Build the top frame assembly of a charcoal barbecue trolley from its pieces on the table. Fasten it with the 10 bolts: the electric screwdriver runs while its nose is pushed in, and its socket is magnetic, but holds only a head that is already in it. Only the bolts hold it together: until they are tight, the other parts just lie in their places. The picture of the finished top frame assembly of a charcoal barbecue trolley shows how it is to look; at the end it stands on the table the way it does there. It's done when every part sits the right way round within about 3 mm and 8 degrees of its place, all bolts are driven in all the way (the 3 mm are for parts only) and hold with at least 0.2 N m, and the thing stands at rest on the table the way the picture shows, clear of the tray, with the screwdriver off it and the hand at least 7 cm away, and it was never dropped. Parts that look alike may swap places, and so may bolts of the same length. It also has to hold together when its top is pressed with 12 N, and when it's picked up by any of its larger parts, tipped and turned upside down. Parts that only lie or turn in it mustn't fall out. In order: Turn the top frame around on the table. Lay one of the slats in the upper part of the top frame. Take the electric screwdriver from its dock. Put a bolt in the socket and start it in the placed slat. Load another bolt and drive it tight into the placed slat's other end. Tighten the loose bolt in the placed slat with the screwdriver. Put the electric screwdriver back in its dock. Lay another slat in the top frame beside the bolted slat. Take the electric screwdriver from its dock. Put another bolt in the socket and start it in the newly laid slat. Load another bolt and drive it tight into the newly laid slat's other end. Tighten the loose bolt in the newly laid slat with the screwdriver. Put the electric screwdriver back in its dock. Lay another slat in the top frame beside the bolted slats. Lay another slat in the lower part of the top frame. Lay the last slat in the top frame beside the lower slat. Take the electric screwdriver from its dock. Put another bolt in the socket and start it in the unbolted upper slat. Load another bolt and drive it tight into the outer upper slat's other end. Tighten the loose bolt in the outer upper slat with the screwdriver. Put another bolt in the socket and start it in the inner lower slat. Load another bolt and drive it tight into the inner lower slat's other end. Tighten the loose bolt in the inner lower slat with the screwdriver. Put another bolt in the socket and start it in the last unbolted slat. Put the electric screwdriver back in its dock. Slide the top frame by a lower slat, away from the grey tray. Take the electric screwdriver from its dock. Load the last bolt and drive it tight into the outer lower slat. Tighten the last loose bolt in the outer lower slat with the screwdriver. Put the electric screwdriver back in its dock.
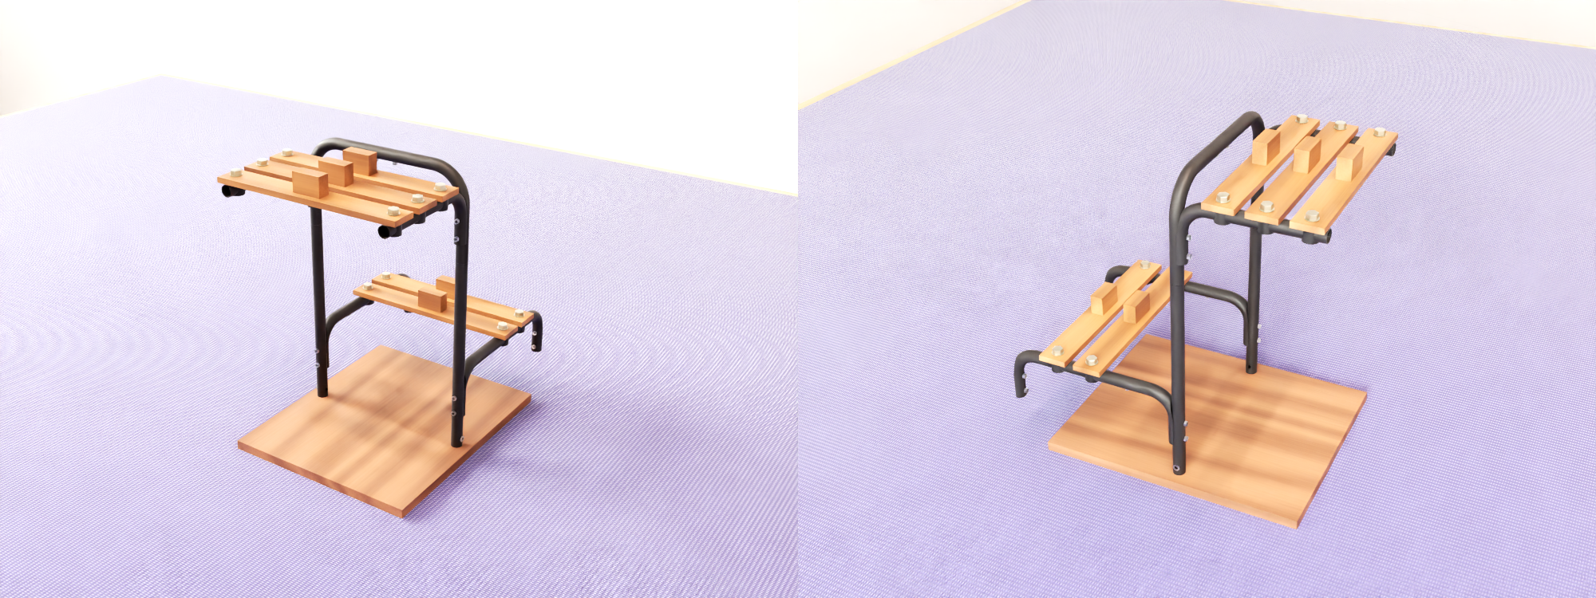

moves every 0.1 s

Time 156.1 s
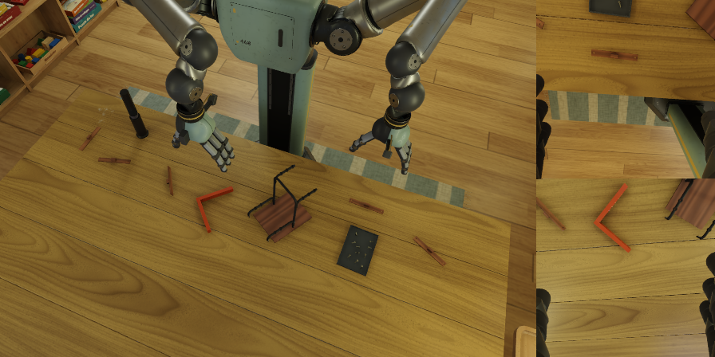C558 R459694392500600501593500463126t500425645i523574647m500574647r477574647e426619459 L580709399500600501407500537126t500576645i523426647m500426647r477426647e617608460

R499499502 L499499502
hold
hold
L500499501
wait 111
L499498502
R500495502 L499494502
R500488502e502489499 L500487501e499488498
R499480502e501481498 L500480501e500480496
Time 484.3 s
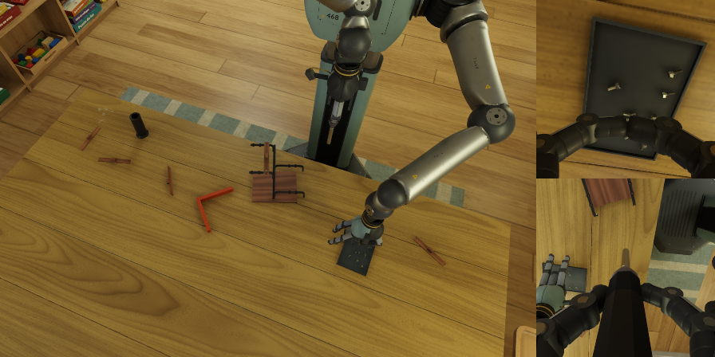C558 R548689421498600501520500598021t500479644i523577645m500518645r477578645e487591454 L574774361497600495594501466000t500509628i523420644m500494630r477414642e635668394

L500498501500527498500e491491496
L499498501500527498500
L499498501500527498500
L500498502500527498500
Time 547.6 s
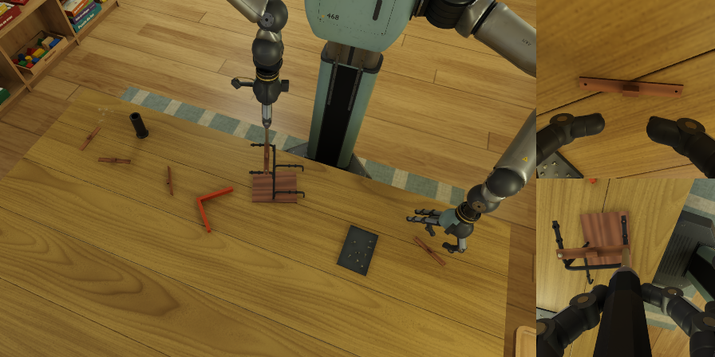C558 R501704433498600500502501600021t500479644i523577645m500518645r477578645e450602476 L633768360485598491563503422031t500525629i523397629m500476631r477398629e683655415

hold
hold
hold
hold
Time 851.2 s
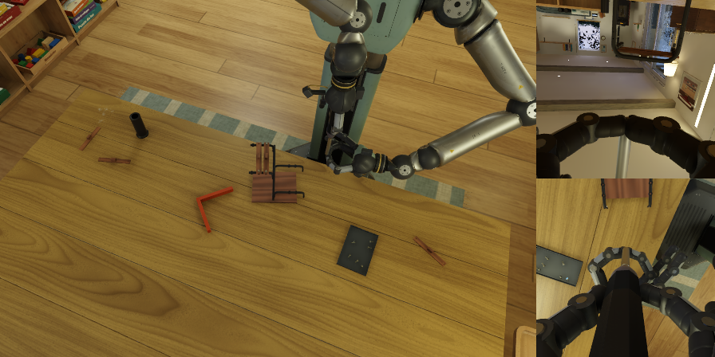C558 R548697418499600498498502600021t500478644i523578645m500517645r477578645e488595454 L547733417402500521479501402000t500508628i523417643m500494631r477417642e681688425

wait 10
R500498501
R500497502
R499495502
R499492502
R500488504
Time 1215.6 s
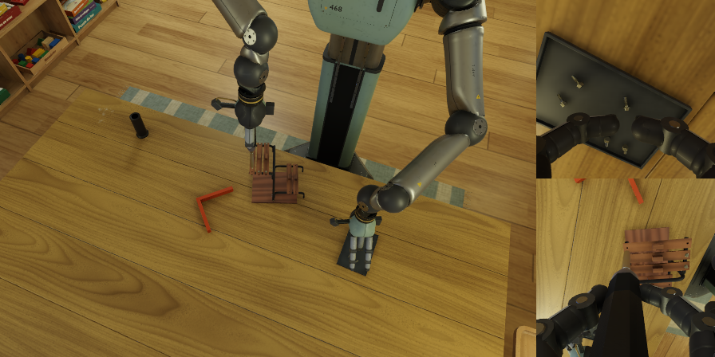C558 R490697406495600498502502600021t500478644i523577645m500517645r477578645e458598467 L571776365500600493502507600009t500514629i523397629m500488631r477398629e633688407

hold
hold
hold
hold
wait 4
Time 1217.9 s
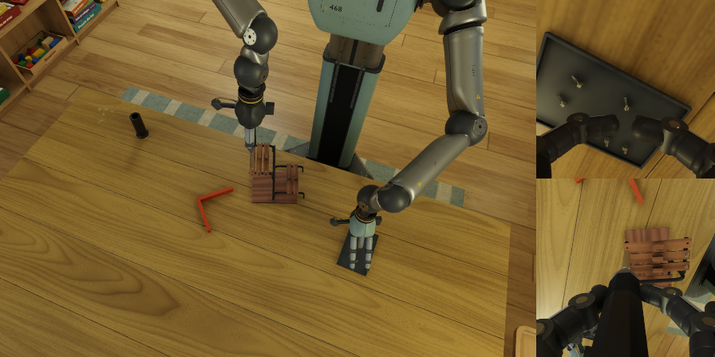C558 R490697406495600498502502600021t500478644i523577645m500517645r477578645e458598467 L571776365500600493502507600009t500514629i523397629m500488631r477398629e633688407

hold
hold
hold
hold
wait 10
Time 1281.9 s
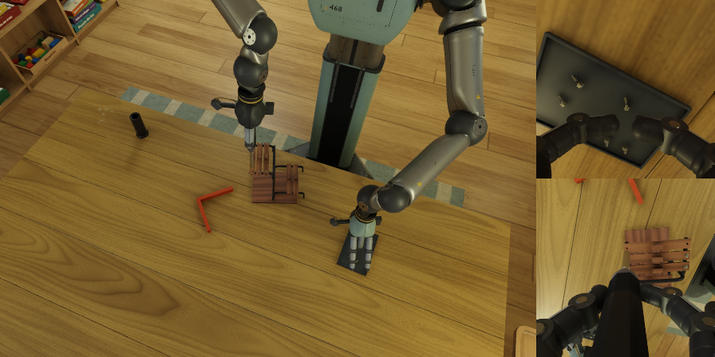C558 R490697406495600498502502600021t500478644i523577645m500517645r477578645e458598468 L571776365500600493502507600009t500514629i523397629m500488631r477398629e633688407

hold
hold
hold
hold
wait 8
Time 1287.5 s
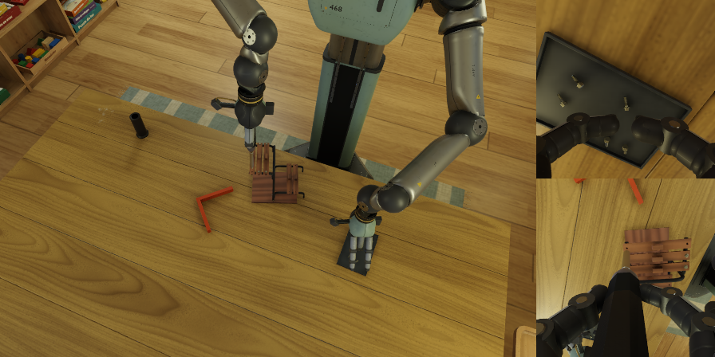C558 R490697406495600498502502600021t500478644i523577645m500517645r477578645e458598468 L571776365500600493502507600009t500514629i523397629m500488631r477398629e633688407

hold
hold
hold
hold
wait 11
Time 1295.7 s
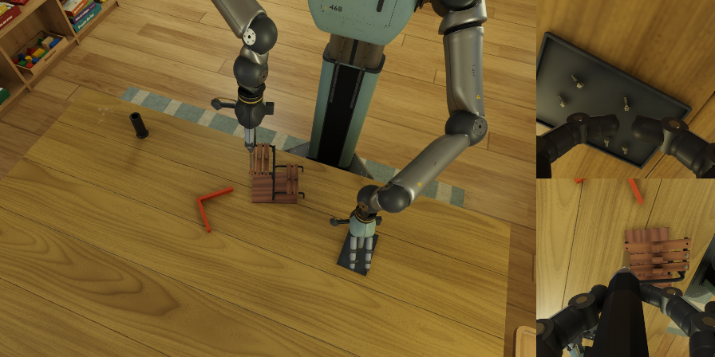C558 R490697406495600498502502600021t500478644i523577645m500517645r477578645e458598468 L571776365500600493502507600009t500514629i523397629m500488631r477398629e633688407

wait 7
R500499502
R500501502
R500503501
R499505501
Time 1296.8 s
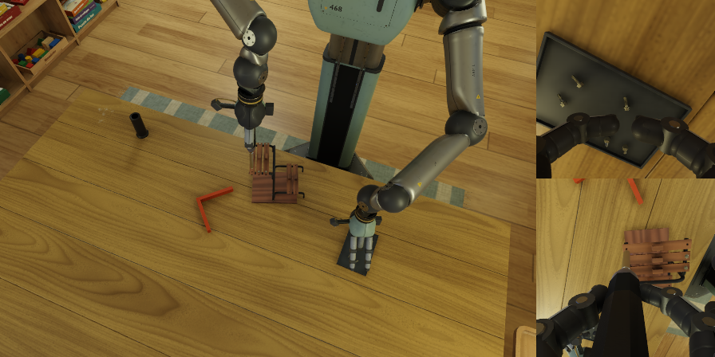C558 R490698406495600498502502600021t500478644i523577645m500517645r477578645e458599467 L571776365500600493502507600009t500514629i523397629m500488631r477398629e633688407

R499505501
R499504501
R499502501
hold
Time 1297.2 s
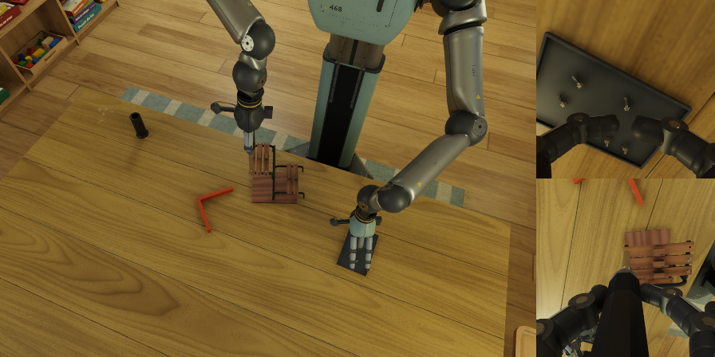C558 R489700406495600498502502600021t500478644i523577645m500517645r477578645e457600467 L571776365500600493502507600009t500514629i523397629m500488631r477398629e633688407

hold
hold
hold
hold
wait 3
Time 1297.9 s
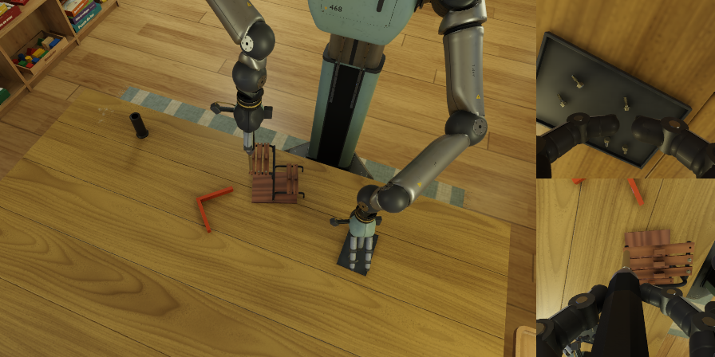C558 R489700406495600498502502600021t500478644i523577645m500517645r477578645e457600467 L571776365500600493502507600009t500514629i523397629m500488631r477398629e633688407

hold
hold
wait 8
R501499501
hold
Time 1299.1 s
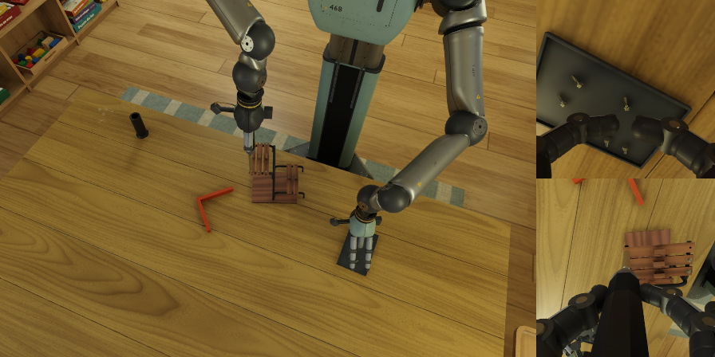C558 R489700406495600498502502600021t500478644i523577645m500517645r477578645e457600467 L571776365500600493502507600009t500514629i523397629m500488631r477398629e633688407

R501500501
hold
R500500502
R500500502
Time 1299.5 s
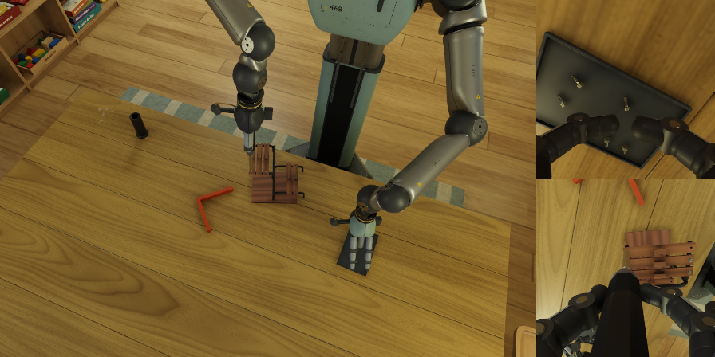C558 R489701406495600498502502600021t500478644i523577645m500517645r477578645e457601467 L571776365500600493502507600009t500514629i523397629m500488631r477398629e633688407

R501500502
R501500501
R501500501
R500498502
R500498502
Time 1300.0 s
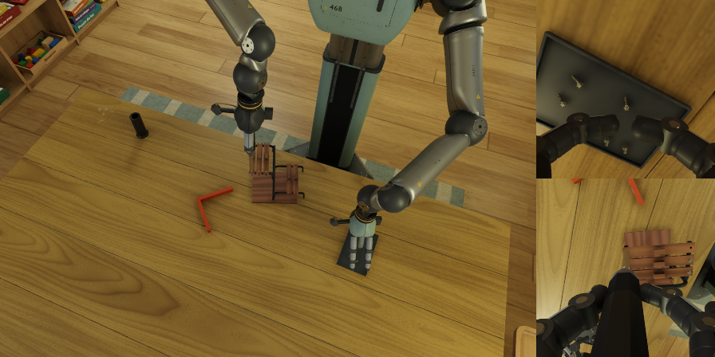C558 R489701406495600498502502600021t500478644i523577645m500517645r477578645e457601466 L571776365500600493502507600009t500514629i523397629m500488631r477398629e633688407

hold
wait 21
R501497501
R501496501
hold
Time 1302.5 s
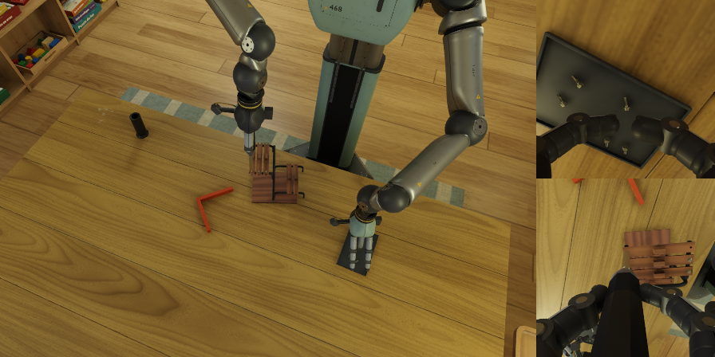C558 R489701406495600498502502600021t500478644i523577645m500517645r477578645e457601467 L571776365500600493502507600009t500514629i523397629m500488631r477398629e633688407

R500497501
hold
hold
hold
hold
R501498501
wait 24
R501499502
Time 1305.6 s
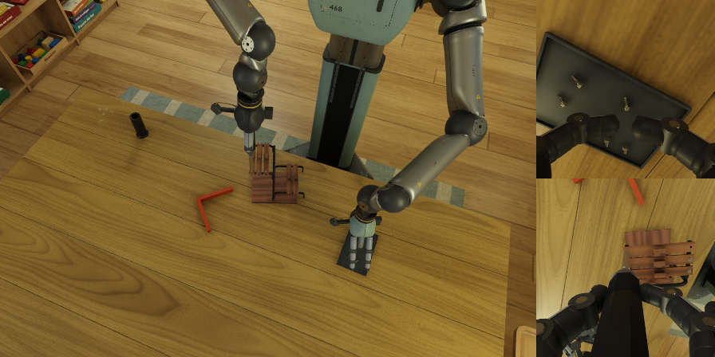C558 R489701406495600498502502600021t500478644i523577645m500517645r477578645e457601467 L571776365500600493502507600009t500514629i523397629m500488631r477398629e633688407

R501500502
hold
R500500501
R500500501
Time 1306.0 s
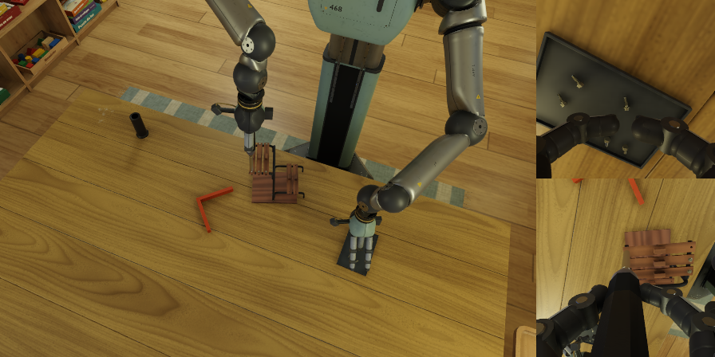C558 R489701406495600498502502600021t500478644i523577645m500517645r477578645e457601466 L571776365500600493502507600009t500514629i523397629m500488631r477398629e633688407

R500500502
R500500501
R500498501
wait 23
R501497502
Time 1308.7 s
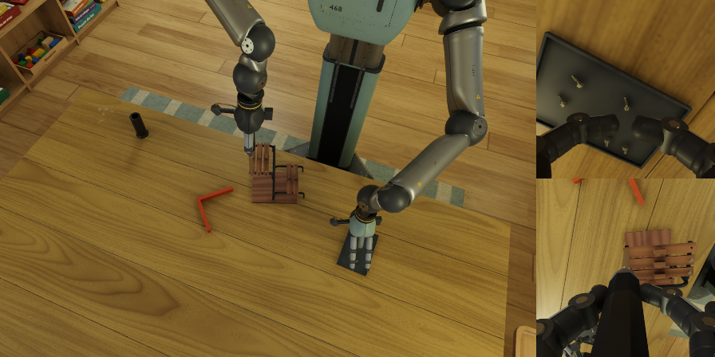C558 R489701406495600498502502600021t500478644i523577645m500517645r477578645e457601466 L571776365500600493502507600009t500514629i523397629m500488631r477398629e633688407

R501496502
R500495501
R500496501
R500497501
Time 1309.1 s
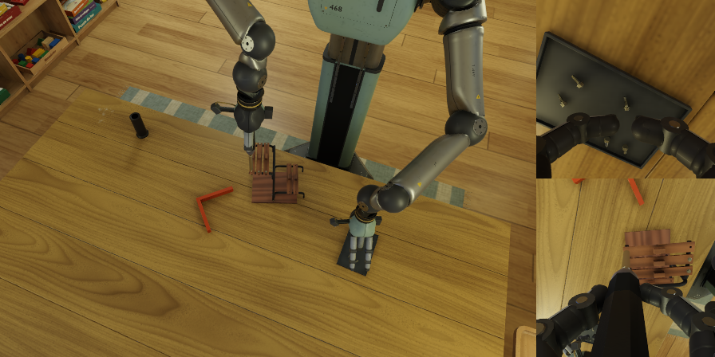C558 R489700406495600498502502600021t500478644i523577645m500517645r477578645e457601467 L571776365500600493502507600009t500514629i523397629m500488631r477398629e633688407

hold
hold
hold
hold
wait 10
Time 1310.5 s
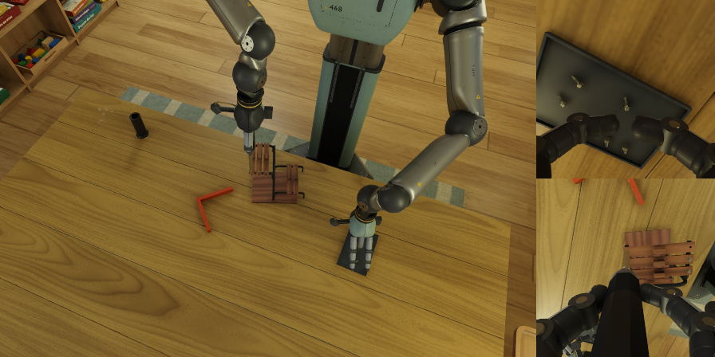C558 R489700406495600498502502600021t500478644i523577645m500517645r477578645e457601467 L571776365500600493502507600009t500514629i523397629m500488631r477398629e633688407

hold
hold
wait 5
R501499502
R501500502
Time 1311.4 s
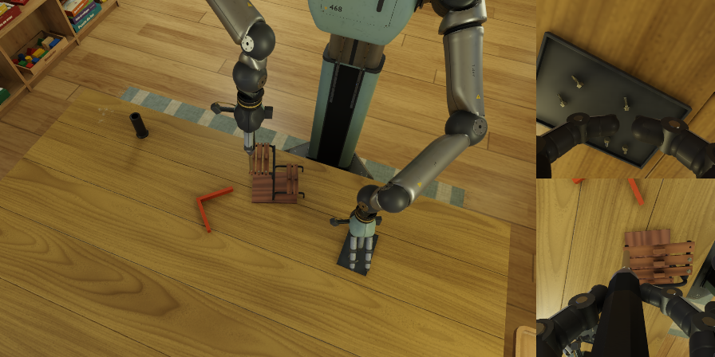C558 R489700406495600498502502600021t500478644i523577645m500517645r477578645e457601467 L571776365500600493502507600009t500514629i523397629m500488631r477398629e633688407

hold
R500499502
R500499502
R501500501
R501500501
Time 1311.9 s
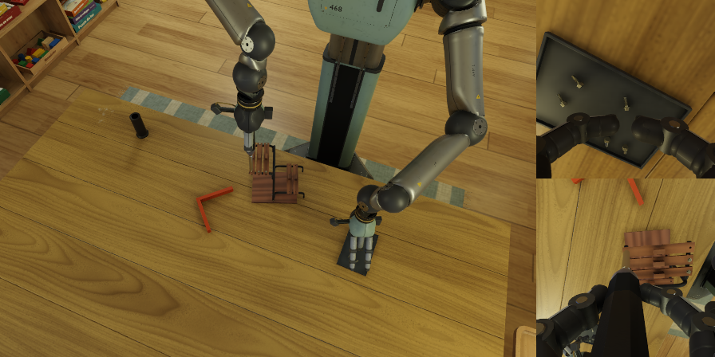C558 R489701406495600498502502600021t500478644i523577645m500517645r477578645e457601467 L571776365500600493502507600009t500514629i523397629m500488631r477398629e633688407

hold
R500499501
hold
R500500502
hold
R500498501
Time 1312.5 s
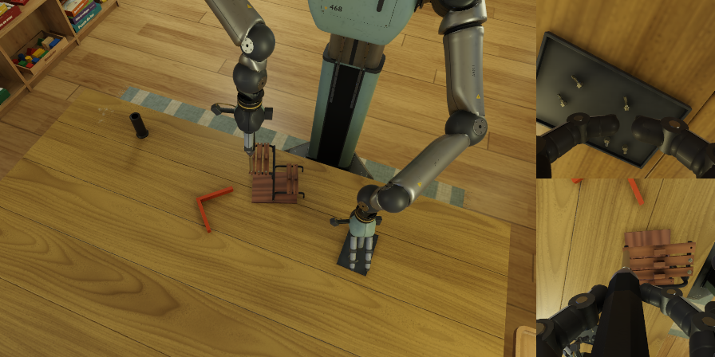C558 R489701406495600498502502600021t500478644i523577645m500517645r477578645e457601467 L571776365500600493502507600009t500514629i523397629m500488631r477398629e633688407

hold
hold
hold
hold
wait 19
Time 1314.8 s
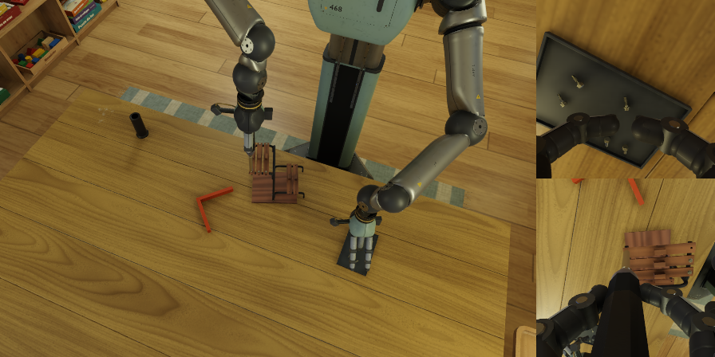C558 R489701406495600498502502600021t500478644i523577645m500517645r477578645e457601466 L571776365500600493502507600009t500514629i523397629m500488631r477398629e633688407

R501498502
R501497502
R501495502
R501495501
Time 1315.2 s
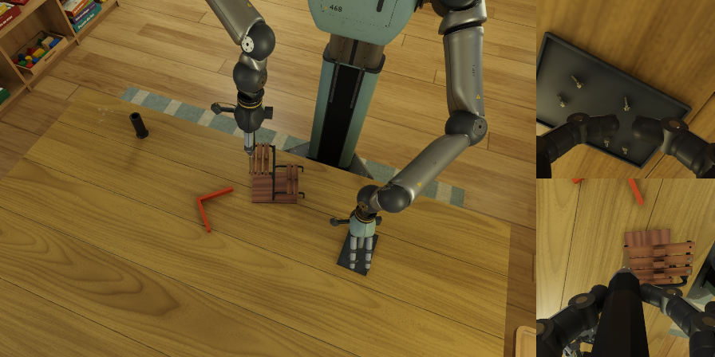C558 R489700406495600498502502600021t500478644i523577645m500517645r477578645e457601467 L571776365500600493502507600009t500514629i523397629m500488631r477398629e633688407

hold
hold
R500498502
hold
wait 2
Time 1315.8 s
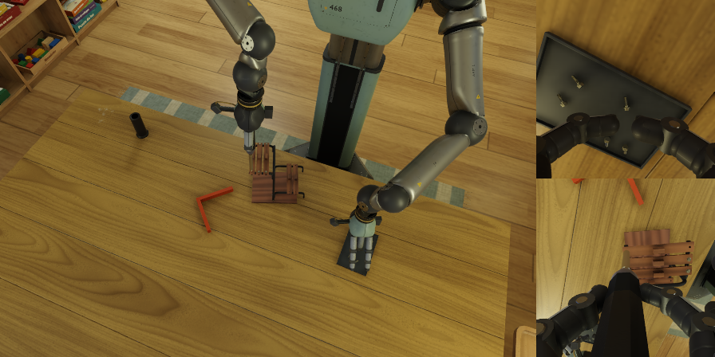C558 R489700406495600498502502600021t500478644i523577645m500517645r477578645e457601467 L571776365500600493502507600009t500514629i523397629m500488631r477398629e633688407

hold
hold
hold
hold
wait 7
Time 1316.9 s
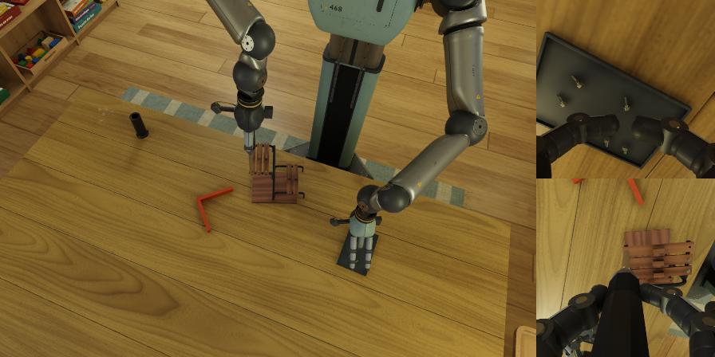C558 R489700406495600498502502600021t500478644i523577645m500517645r477578645e457601467 L571776365500600493502507600009t500514629i523397629m500488631r477398629e633688407

hold
hold
hold
hold
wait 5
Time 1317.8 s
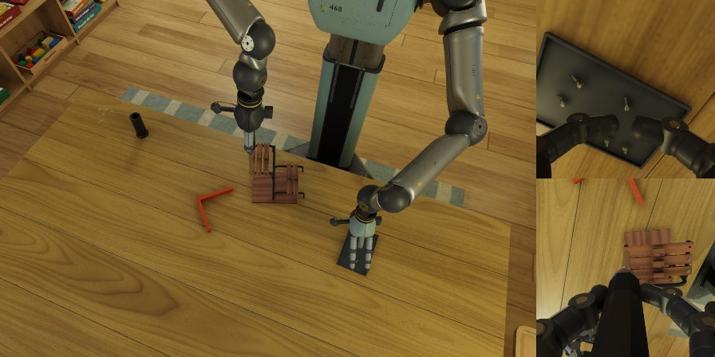C558 R489700406495600498502502600021t500478644i523577645m500517645r477578645e457601467 L571776365500600493502507600009t500514629i523397629m500488631r477398629e633688407

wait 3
R501499501
R501500501
R501501501
hold
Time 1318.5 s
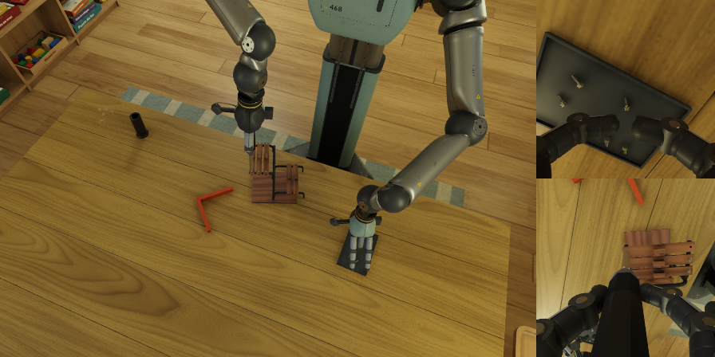C558 R489701406495600498502502600021t500478644i523577645m500517645r477578645e457601467 L571776365500600493502507600009t500514629i523397629m500488631r477398629e633688407

R500500501
hold
R500500501
R501500501
R500498501
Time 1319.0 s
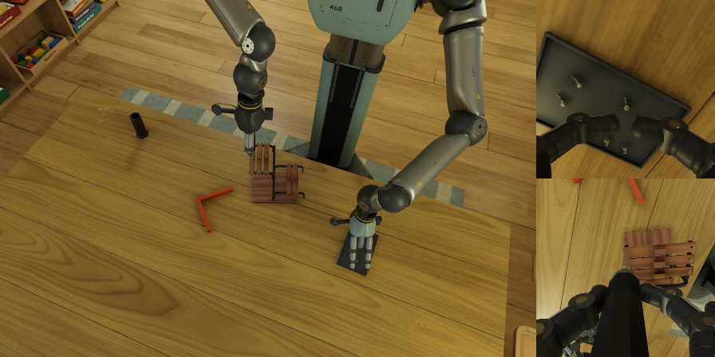C558 R489701406495600498502502600021t500478644i523577645m500517645r477578645e457601466 L571776365500600493502507600009t500514629i523397629m500488631r477398629e633688407

R500498501
hold
hold
R501498502
hold
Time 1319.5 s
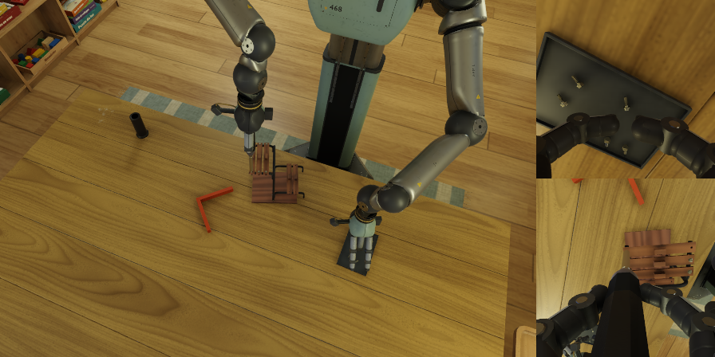C558 R489701406495600498502502600021t500478644i523577645m500517645r477578645e457601466 L571776365500600493502507600009t500514629i523397629m500488631r477398629e633688407

hold
hold
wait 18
R501495501
R501490502
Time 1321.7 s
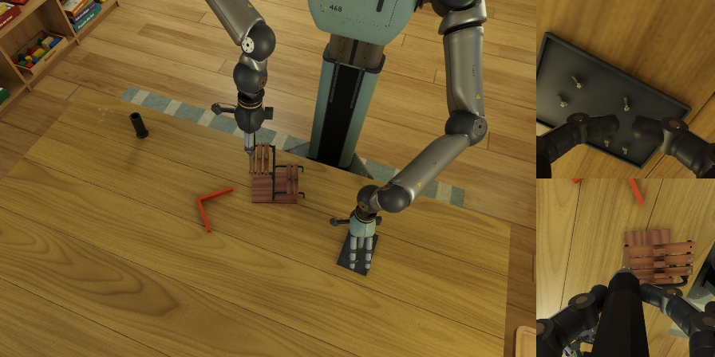C558 R490700406495600498502502600021t500478644i523577645m500517645r477578645e457601466 L571776365500600493502507600009t500514629i523397629m500488631r477398629e633688407

R501488502
R501489502500500499500
R502490501
R501493501
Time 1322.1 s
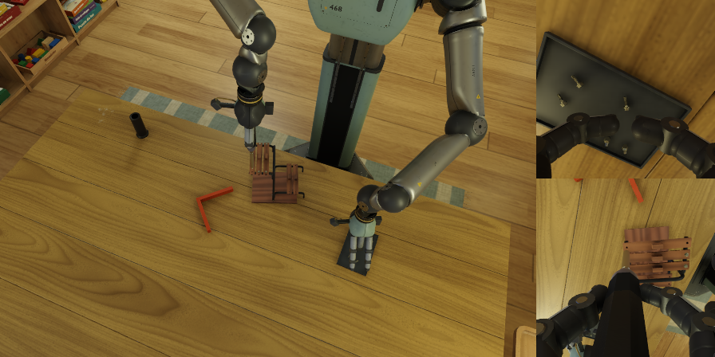C558 R490697406496600498502502600021t500478644i523577645m500517645r477578645e457599468 L571776365500600493502507600009t500514629i523397629m500488631r477398629e633688407

hold
R500499501
hold
R501500502
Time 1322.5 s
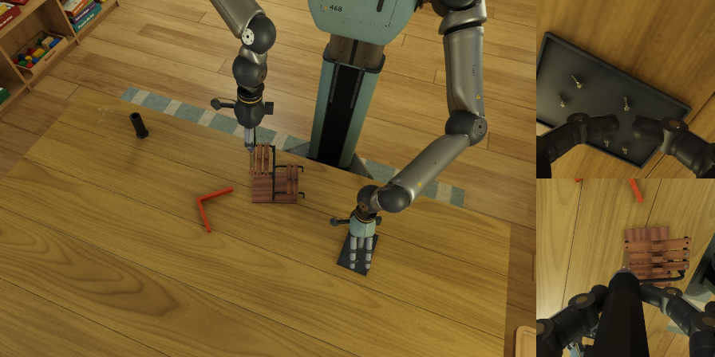C558 R490697406496600498502502600021t500478644i523577645m500517645r477578645e457599468 L571776365500600493502507600009t500514629i523397629m500488631r477398629e633688407

hold
hold
R500498501
hold
hold
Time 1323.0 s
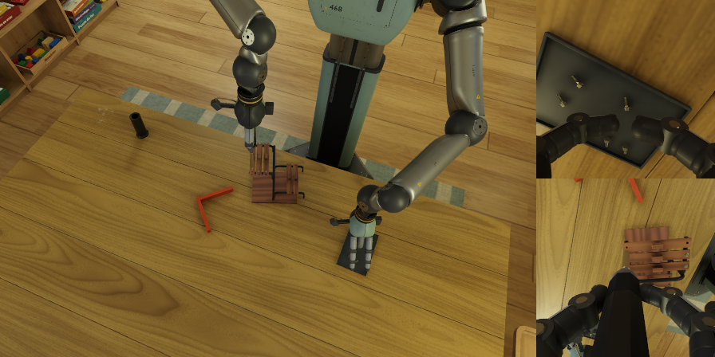C558 R490697406496600498502502600021t500478644i523577645m500517645r477578645e457599468 L571776365500600493502507600009t500514629i523397629m500488631r477398629e633688407

hold
hold
hold
hold
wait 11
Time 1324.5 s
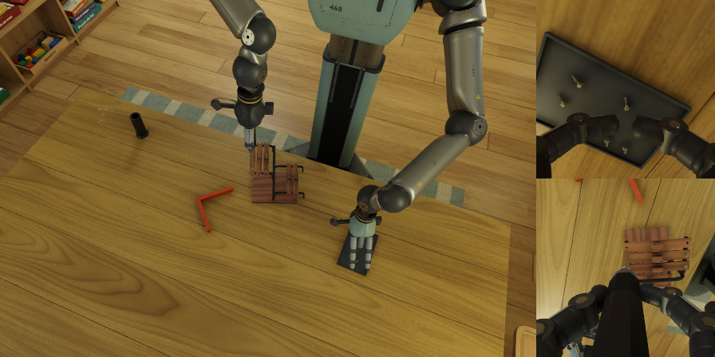C558 R490697406496600498502502600021t500478644i523577645m500517645r477578645e457599468 L571776365500600493502507600009t500514629i523397629m500488631r477398629e633688407

hold
hold
hold
hold
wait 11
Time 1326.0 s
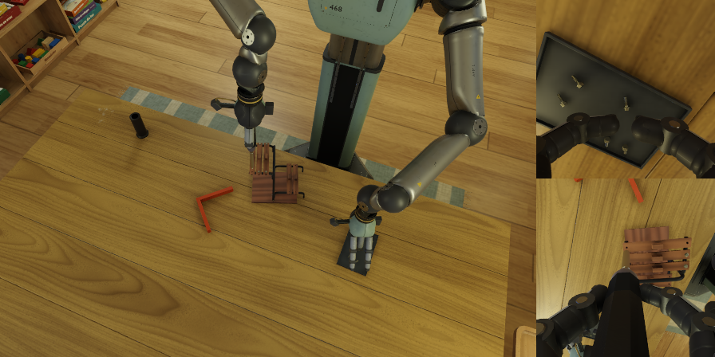C558 R490697406496600498502502600021t500478644i523577645m500517645r477578645e457599468 L571776365500600493502507600009t500514629i523397629m500488631r477398629e633688407

hold
hold
hold
hold
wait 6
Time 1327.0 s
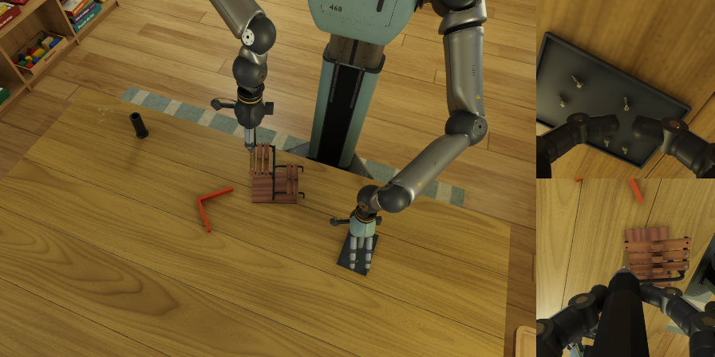C558 R490697406496600498502502600021t500478644i523577645m500517645r477578645e457599468 L571776365500600493502507600009t500514629i523397629m500488631r477398629e633688407

hold
hold
hold
hold
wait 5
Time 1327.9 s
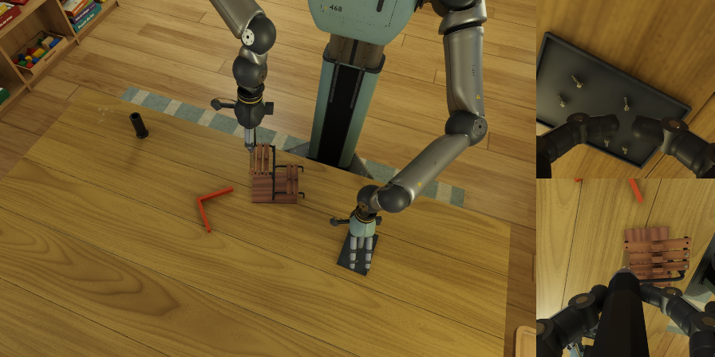C558 R490697406496600498502502600021t500478644i523577645m500517645r477578645e457599468 L571776365500600493502507600009t500514629i523397629m500488631r477398629e633688407

hold
hold
hold
hold
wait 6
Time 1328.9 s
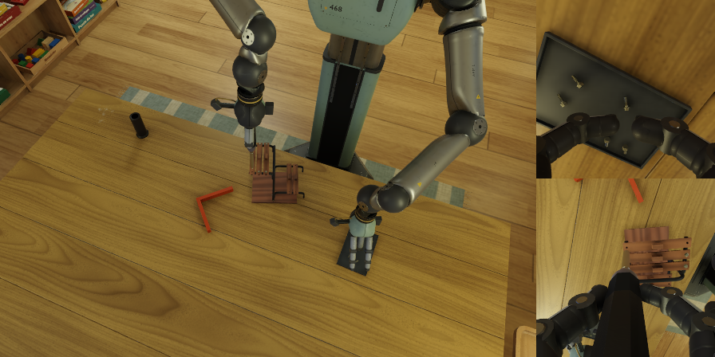C558 R490697406496600498502502600021t500478644i523577645m500517645r477578645e457599468 L571776365500600493502507600009t500514629i523397629m500488631r477398629e633688407

L500498502500501500500
L500498503500503501500
L499496505500507503500
L498494507501511505500
